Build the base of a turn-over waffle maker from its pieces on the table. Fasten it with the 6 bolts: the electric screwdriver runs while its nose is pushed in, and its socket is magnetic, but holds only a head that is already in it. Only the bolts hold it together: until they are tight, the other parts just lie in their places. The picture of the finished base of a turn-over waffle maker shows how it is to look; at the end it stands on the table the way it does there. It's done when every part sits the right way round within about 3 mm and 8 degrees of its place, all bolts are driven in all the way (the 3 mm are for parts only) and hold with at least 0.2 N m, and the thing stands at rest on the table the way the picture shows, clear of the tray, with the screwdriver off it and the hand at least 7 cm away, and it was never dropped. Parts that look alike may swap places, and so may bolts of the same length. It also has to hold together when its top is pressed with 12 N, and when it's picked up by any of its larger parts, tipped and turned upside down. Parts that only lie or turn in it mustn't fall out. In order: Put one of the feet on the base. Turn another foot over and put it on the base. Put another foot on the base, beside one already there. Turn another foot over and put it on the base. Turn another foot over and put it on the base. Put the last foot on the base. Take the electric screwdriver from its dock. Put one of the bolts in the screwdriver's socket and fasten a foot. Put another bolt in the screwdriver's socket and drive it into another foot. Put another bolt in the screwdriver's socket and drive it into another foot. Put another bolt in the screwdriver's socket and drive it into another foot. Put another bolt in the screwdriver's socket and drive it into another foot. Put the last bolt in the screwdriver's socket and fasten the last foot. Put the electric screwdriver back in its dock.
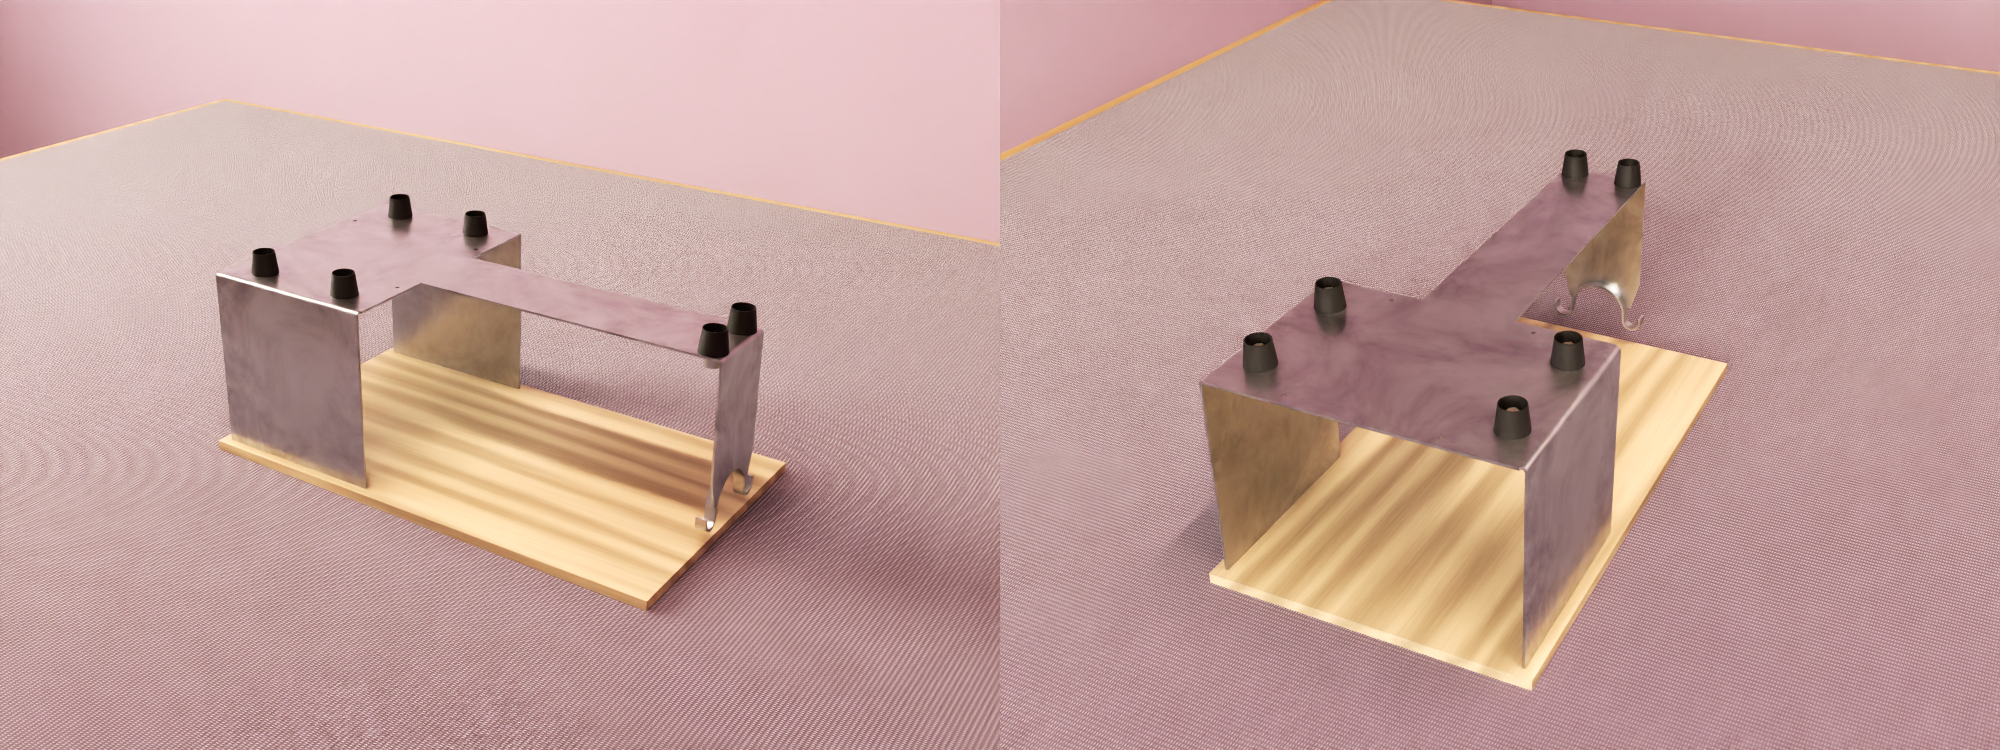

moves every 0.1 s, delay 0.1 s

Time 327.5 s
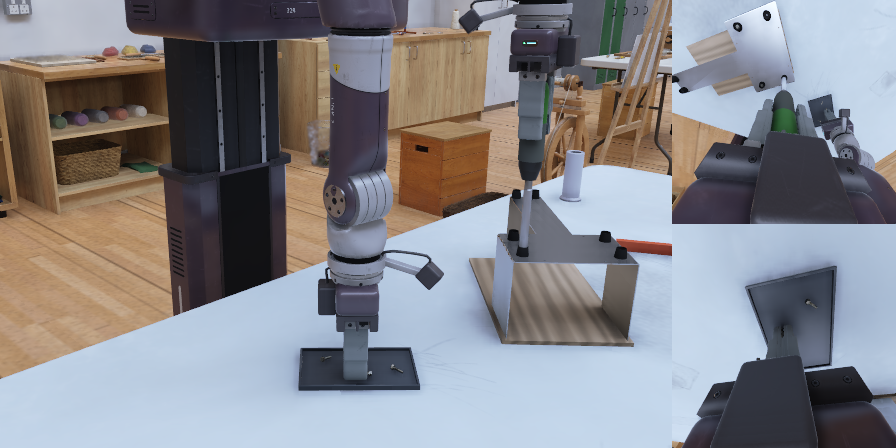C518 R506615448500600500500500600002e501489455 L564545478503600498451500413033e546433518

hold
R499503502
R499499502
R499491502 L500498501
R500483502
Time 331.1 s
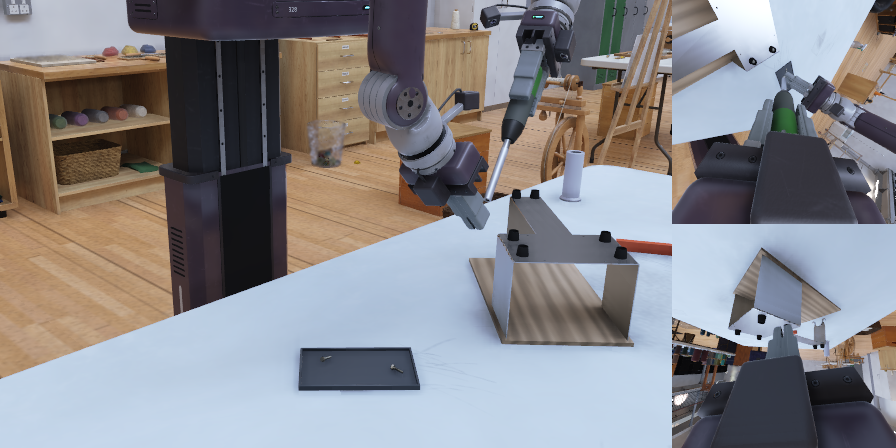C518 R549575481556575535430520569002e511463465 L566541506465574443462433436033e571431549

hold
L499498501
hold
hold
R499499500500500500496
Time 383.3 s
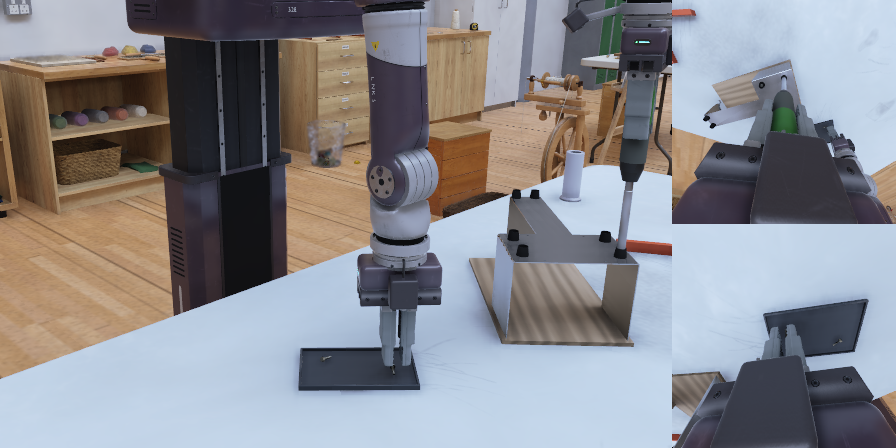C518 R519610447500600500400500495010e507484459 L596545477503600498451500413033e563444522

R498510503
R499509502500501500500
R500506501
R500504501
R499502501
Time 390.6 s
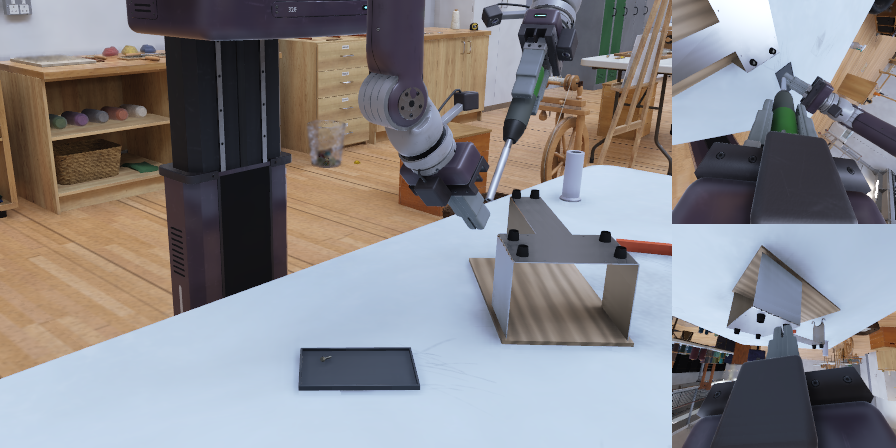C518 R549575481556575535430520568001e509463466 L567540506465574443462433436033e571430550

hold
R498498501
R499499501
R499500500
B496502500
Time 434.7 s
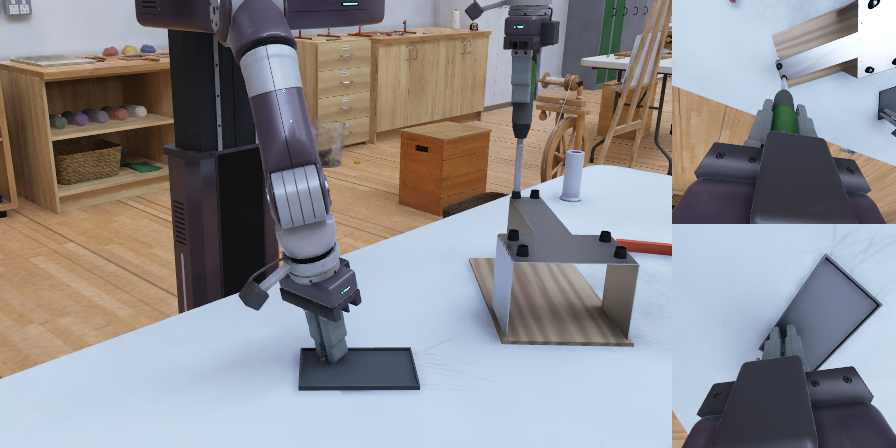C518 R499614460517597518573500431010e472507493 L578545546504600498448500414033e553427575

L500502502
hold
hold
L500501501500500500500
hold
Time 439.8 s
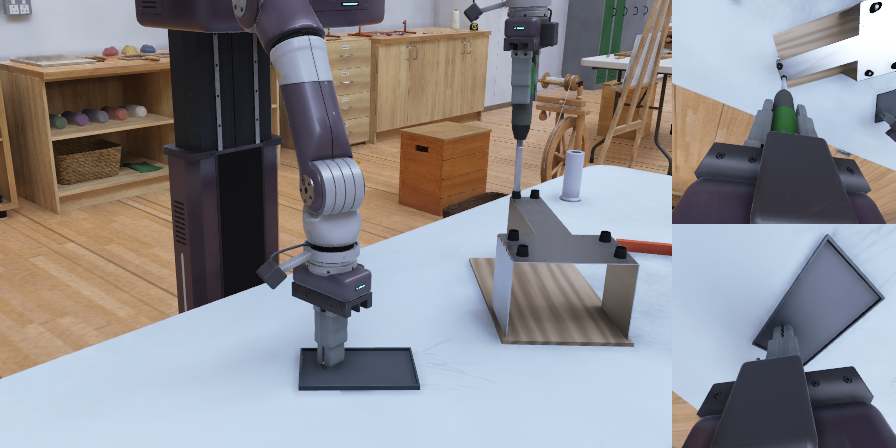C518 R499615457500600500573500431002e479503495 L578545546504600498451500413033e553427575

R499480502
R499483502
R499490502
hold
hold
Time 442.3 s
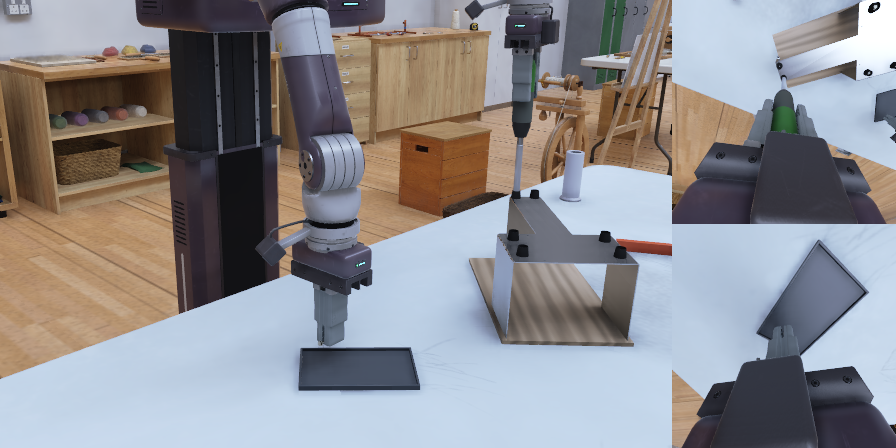C518 R498608458500600500573500431002e480493493 L578544546504600498451500413033e553427575

hold
hold
hold
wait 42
R500498501500500500490
R502494505500505499500 L499495501
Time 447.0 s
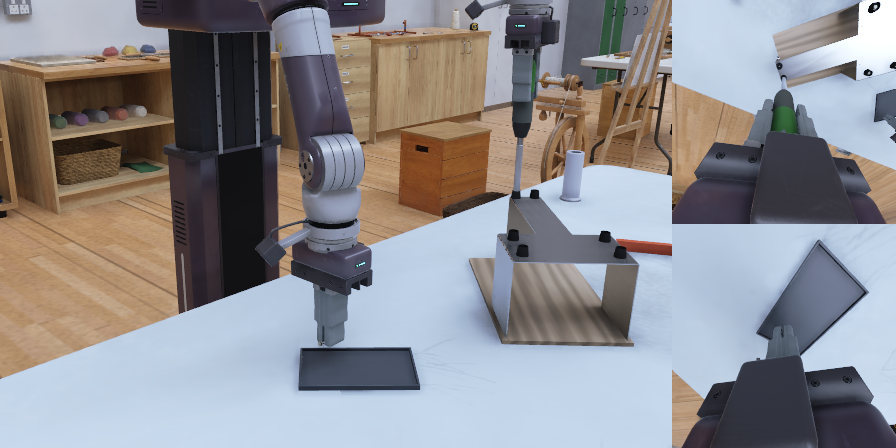C518 R498608458500600500573500431002e480493493 L578544546503600498451500413033e553427575

R506487511501512498500e505482496 L499490501
R511482520504524496500 L499485501
R517482529508537494500 L499484502
R521483535510544493500 L497487503497500502500
R522484536512545493500 L492492504492501506500
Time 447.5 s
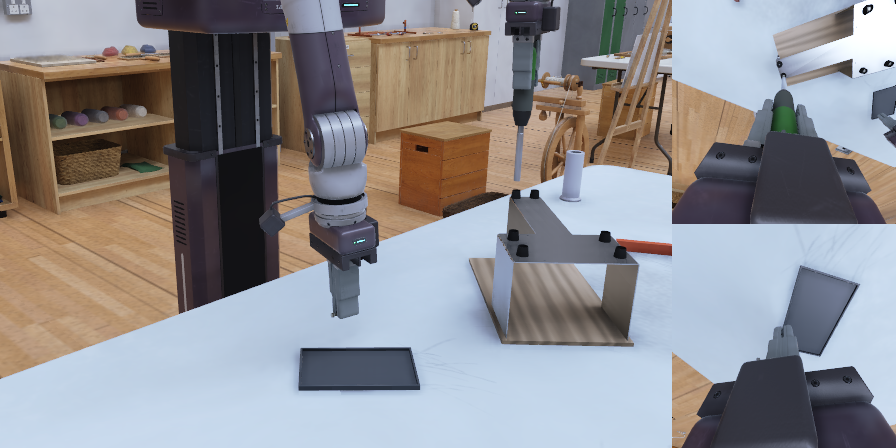C518 R505601467508600505536501407001e483484492 L577539546503600497451499413033e551423577

R522484536513545494500 L489494504488501508500
R522484536515545496500 L488495505487501508500
R522484535517545497500 L489496506488501508500
R522483535518544497500 L488497506488501508500
R522482535519543498500 L487498505487501508500
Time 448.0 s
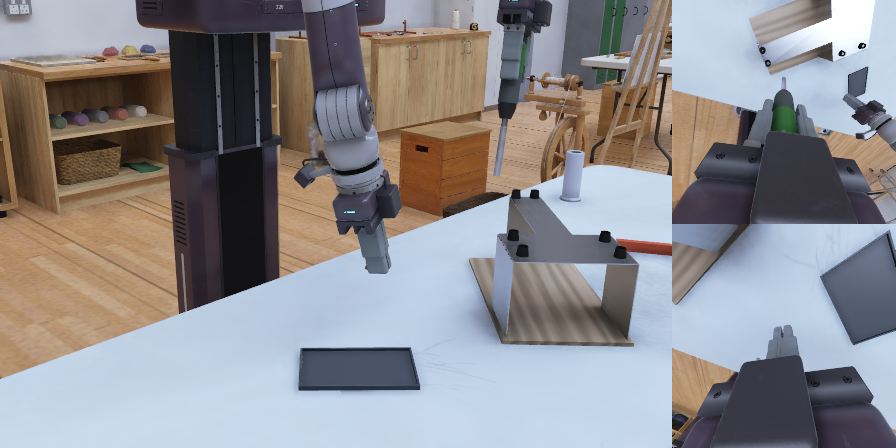C518 R517593486525596515456525414001e488474497 L572537548489597477452474416032e554420584

R521482536521543499500 L487498505487501508500
R520483536523542500500 L487498505487501508500e514505510
R521483536524541501500 L487498505486501508500
R521483535525541502500 L487499505486500508500
R521483535526540502500 L487499506487501509500
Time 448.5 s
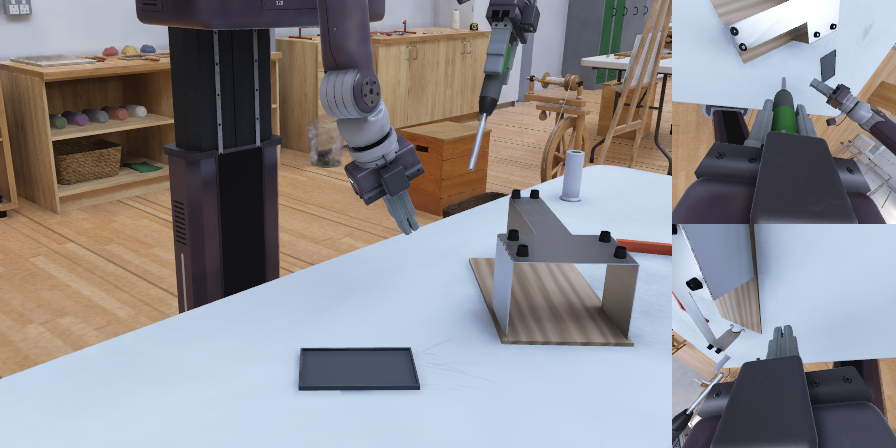C518 R529584504540588526412545485001e492467502 L565536551475585455456448427033e560422591

R521482535527538503500 L488500503490501507500
R521483535529537504500 L491503499494500504500
R519485530526532504500 L492505496496500502500
R515488523521524503500 L492506496497500502500
R509492514514514502500 L494504497498500501500
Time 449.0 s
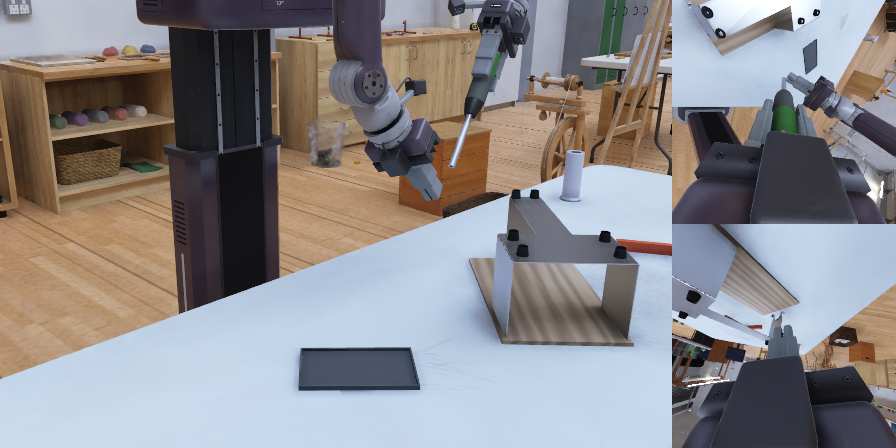C518 R540576521554577534425527560001e498464509 L561539550467576444461435435033e564428593

R503496506506506500500
L498499500
hold
hold
hold
hold
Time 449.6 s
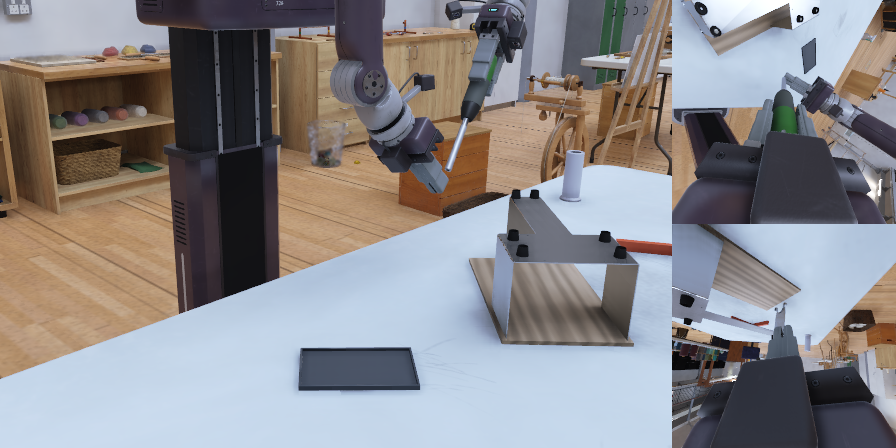C518 R542575524557574536430521568001e500464510 L560540550466575443461434436033e565429592

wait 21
L498499500
L496500499
L496501498
L497501498
L497501498499500501500
L498501499
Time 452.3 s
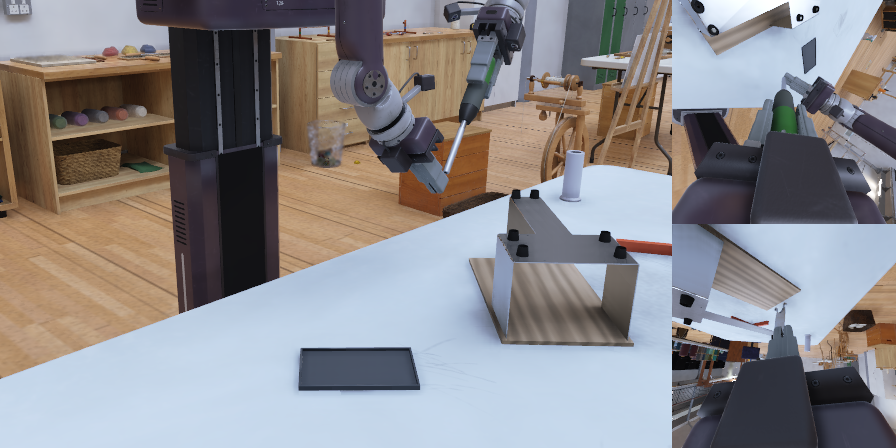C518 R542575524557574535430521568001e500464510 L559541549466575443461434436033e564430591

L498501500
L498500500
R499498501
hold
hold
hold
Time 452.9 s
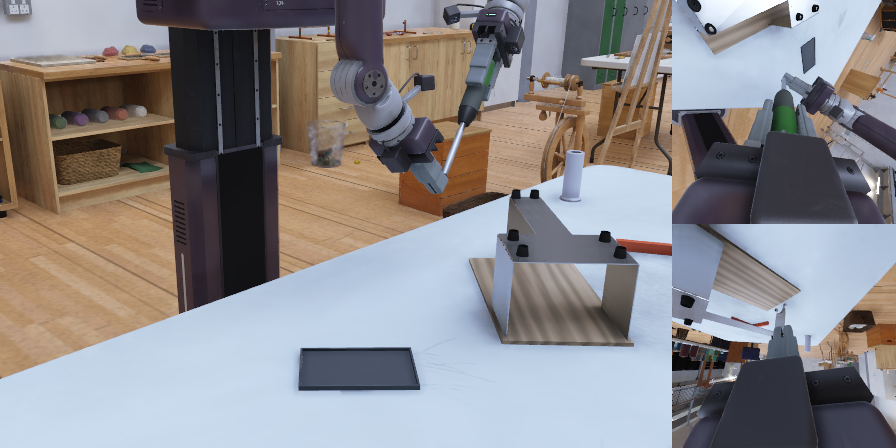C518 R542575523557574535430521568001e500464510 L558541548465574443462433436033e565431590

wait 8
L499498501
L500497502
L500497502
L500498502
L499500501
L498500500
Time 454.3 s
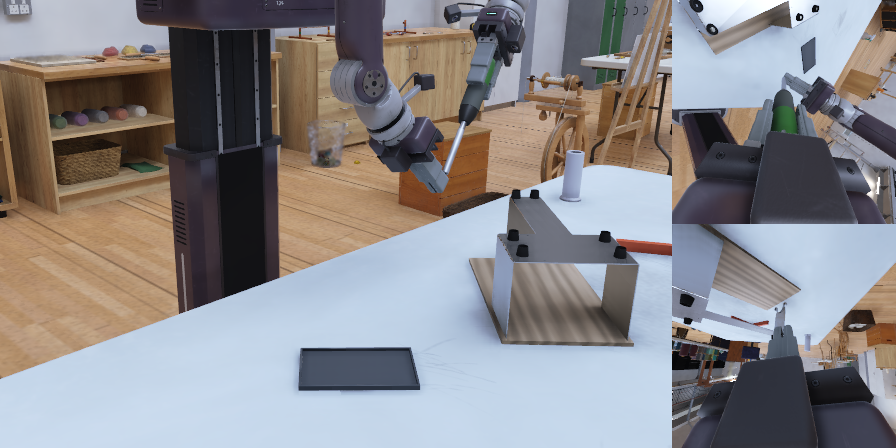C518 R542575524557574536430521568001e500464510 L559541549466574443462433436033e565431591

L498500499
L498500500
L498500500
hold
hold
hold
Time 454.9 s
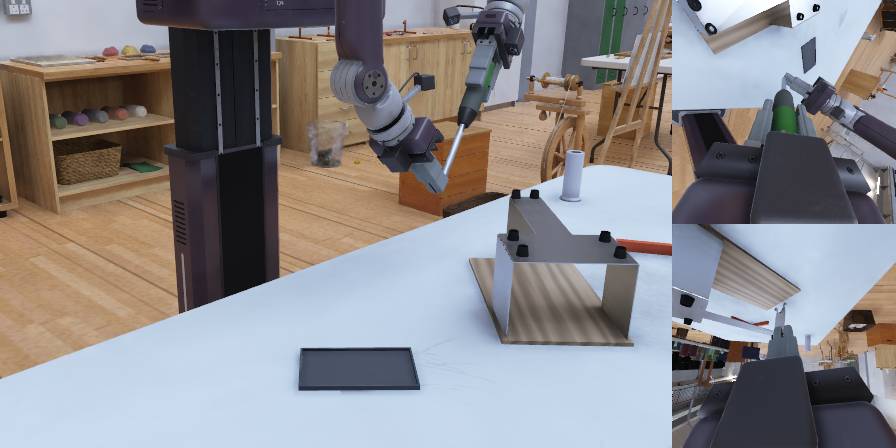C518 R542575524557574535430521568001e500464510 L558542548465574443462433436033e565432590

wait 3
L499499500
L499500500
hold
L498499500
L498499500500500499500
hold
hold
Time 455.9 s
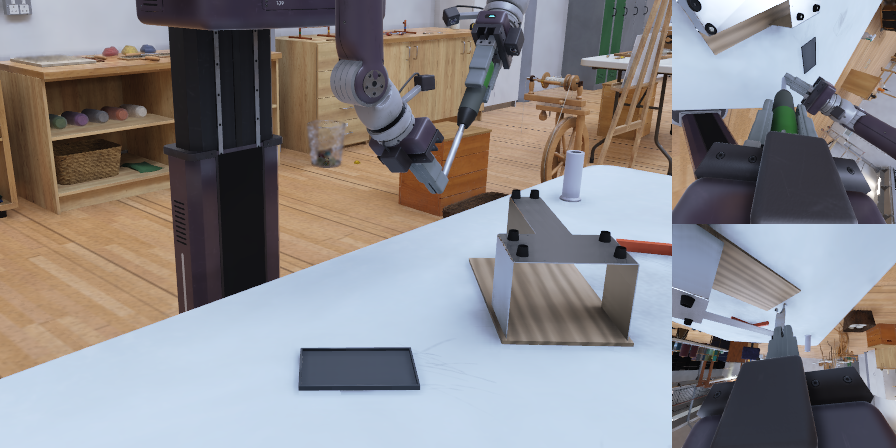C518 R542575523557574535430521569001e500464510 L558542548466574443462433436033e565432590

hold
hold
hold
L499499500
hold
hold
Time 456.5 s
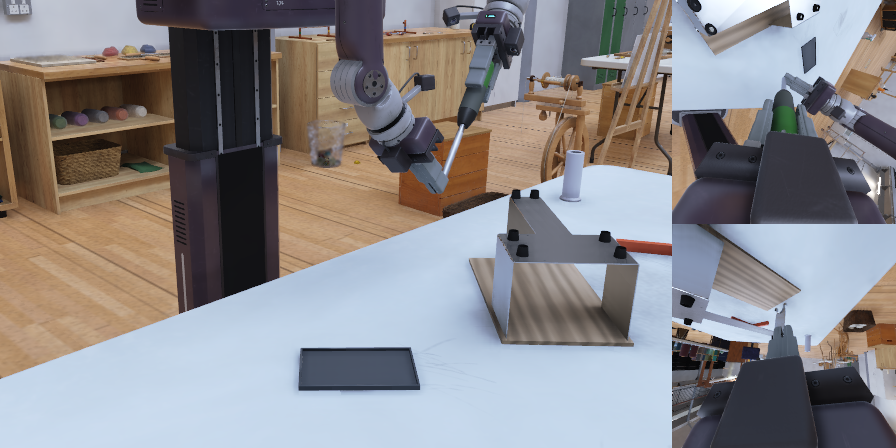C518 R542575524557574535430521569001e500464510 L558542548466574443462433436033e565432590

hold
hold
hold
hold
hold
hold
hold
hold
L499499501
L499498501
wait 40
L500498501
hold
L499499500
hold
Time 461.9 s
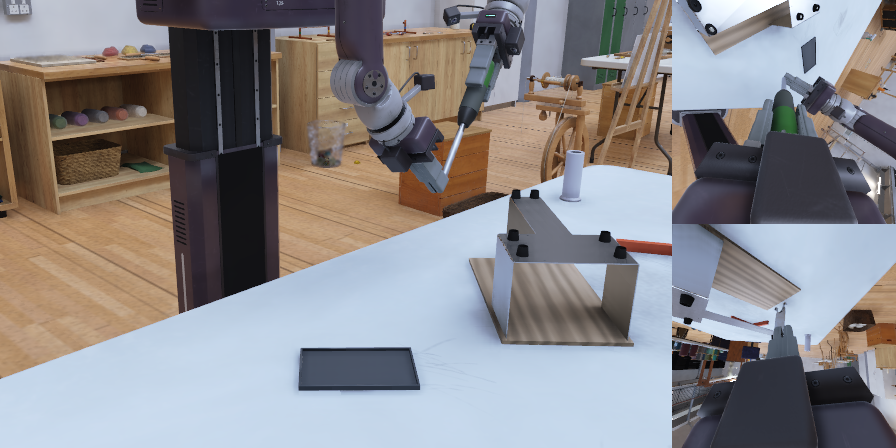C518 R542575524557574535430521569001e500464510 L558542548465574443462433436033e565432590

L498500500
L498500499
hold
hold
L499500500
hold
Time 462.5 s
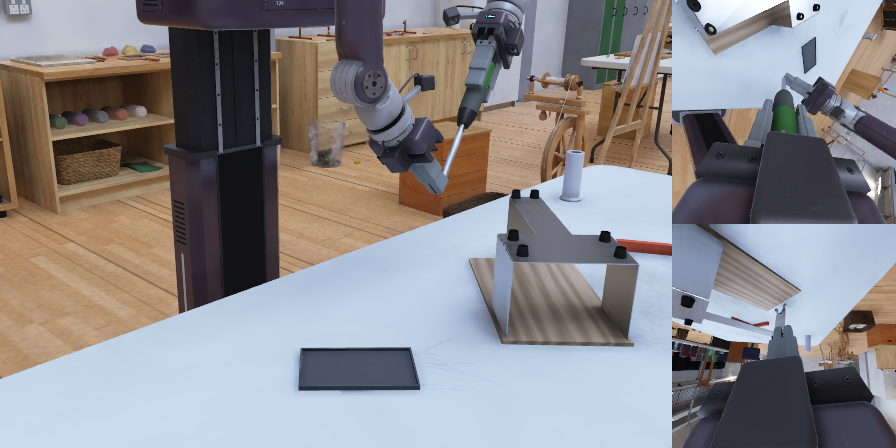C518 R542575523557574535430521569001e500464510 L558542548466575443461433436033e565432590

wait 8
L498501499
L498501498
L498502498
L497502498
hold
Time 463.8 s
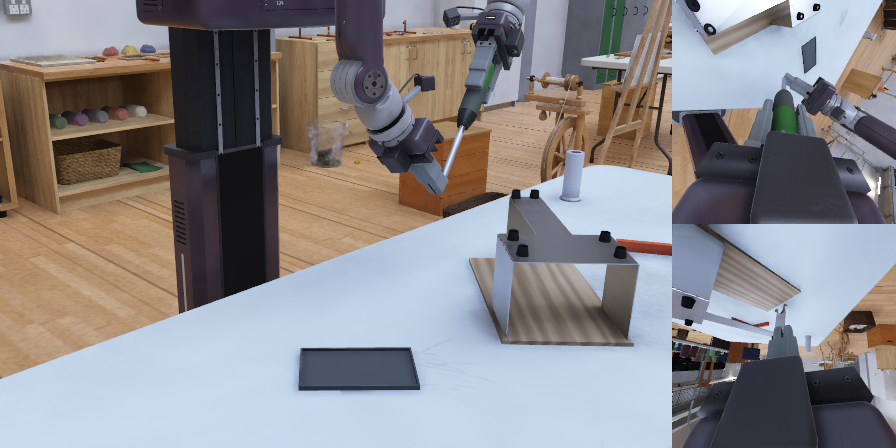C518 R541575523557575535430521569001e500464510 L558543547465574443461433436033e565432590

hold
hold
L499499500
L500498501
L500497501
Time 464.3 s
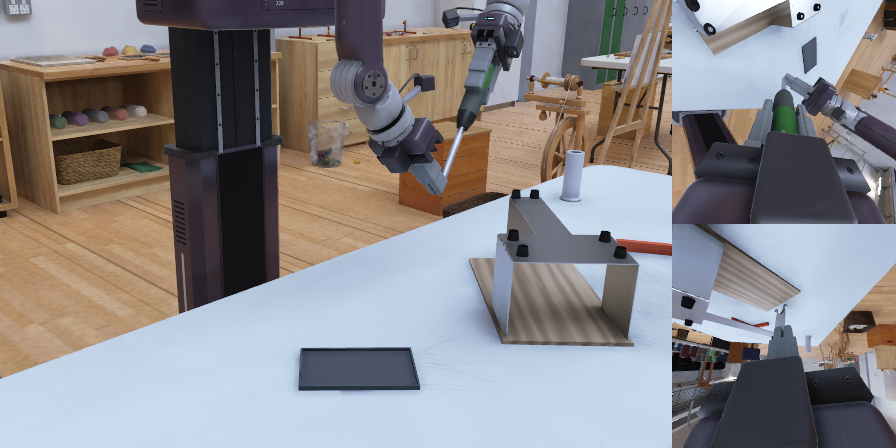C518 R541575523557575535430521569001e500464510 L558543547465575443461433436033e565432590

L499498501
hold
hold
hold
hold
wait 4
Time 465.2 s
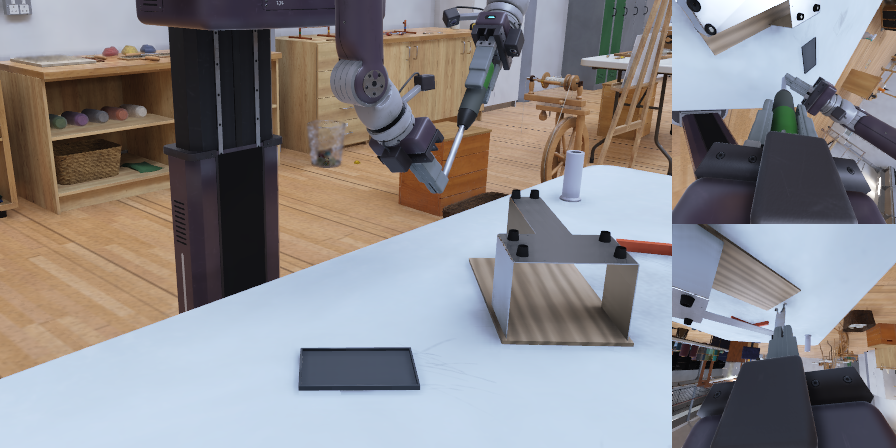C518 R542575524557574535430521568001e500464510 L558543548466575443461433436033e565432590

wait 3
L499498501
hold
L500498501
hold
hold
L499498501
hold
hold
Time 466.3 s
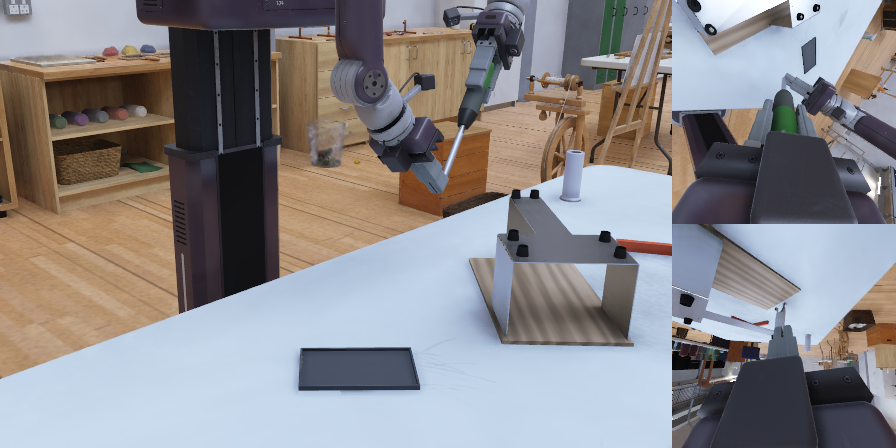C518 R542575524557574536430521568001e500464510 L558542548465574443462433436033e565432590

hold
hold
hold
hold
hold
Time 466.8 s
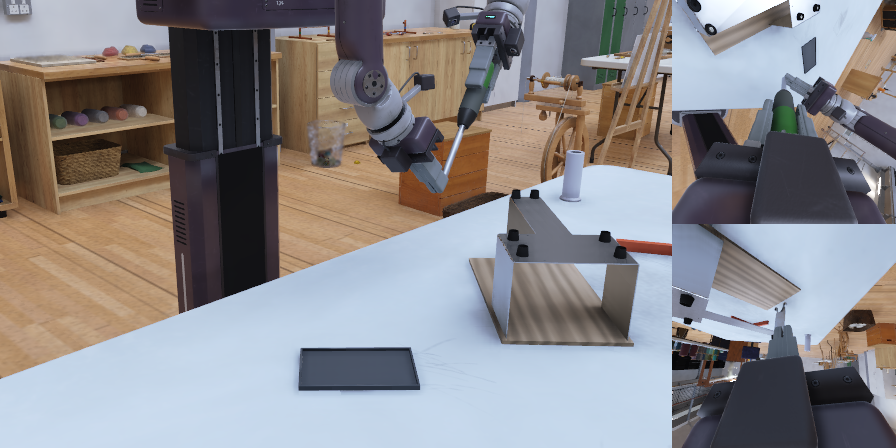C518 R542575524557574536430521568001e500464510 L558542548466574443461433436033e565432590

hold
hold
hold
hold
hold
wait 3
